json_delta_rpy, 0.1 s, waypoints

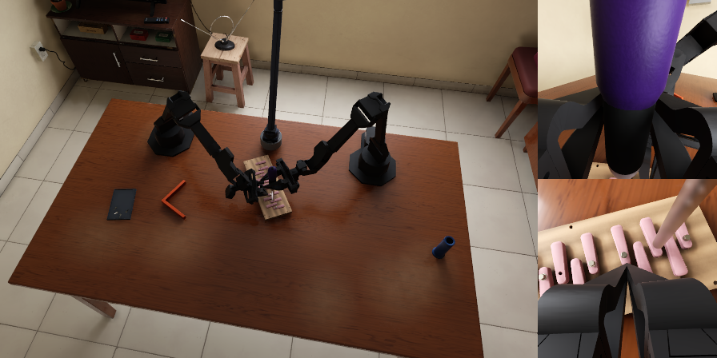R 303 27 29, -16 57 -81, 96 28 1, 0. L 343 36 178, 54 -84 -2, -84 -54 0, 29. Camera 1114 200 1395, -54 -10 -83, -18 98 -1

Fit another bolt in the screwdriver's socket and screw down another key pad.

{"right": {"position": {"x": 0.0, "y": -0.7, "z": 0.4}, "rotation": {"roll": -0.5, "pitch": -0.1, "yaw": 0.4}}, "left": {"position": {"x": 0.1, "y": -0.1, "z": -1.2}, "rotation": {"roll": -0.4, "pitch": -0.4, "yaw": -0.2}, "grip": 0.30}}
